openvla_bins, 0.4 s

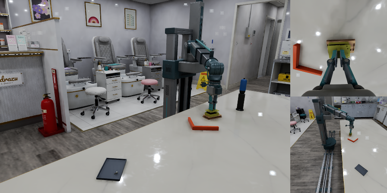R 396 65 1135, 0 96 26, 91 -11 40, 7. Base. Camera 425, 0 -96 -27

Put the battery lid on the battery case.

128 129 128 128 128 128 0 128 128 128
